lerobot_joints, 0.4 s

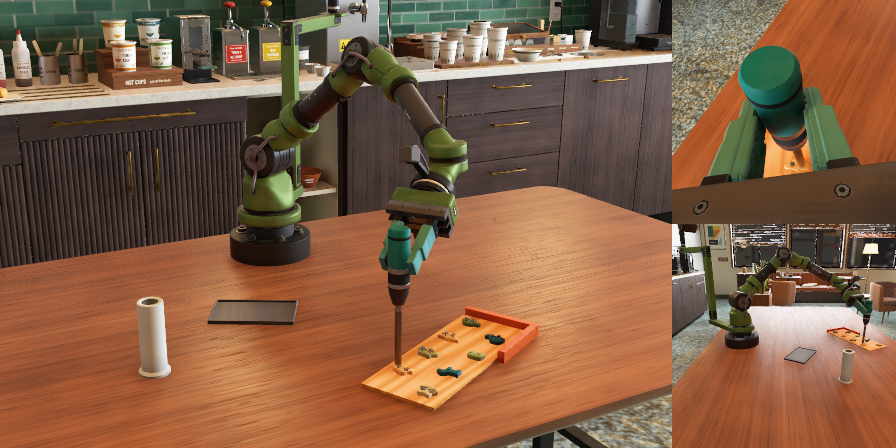R joints 12 45 -34 80 -58 50 -95, 391 -457 182, -14 -84 -53, -99 17 -1, 33. Camera 664 -1599 605, -29 91 -30, 95 31 0
{"j1.pos": 11.7, "j2.pos": 45.2, "j3.pos": -33.9, "j4.pos": 80.3, "j5.pos": -58.5, "j6.pos": 50.1, "j7.pos": -95.3, "grip.pos": 35}

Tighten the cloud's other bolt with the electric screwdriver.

{"j1.pos": 11.6, "j2.pos": 45.5, "j3.pos": -33.8, "j4.pos": 80.8, "j5.pos": -58.5, "j6.pos": 49.6, "j7.pos": -94.5, "grip.pos": 0}
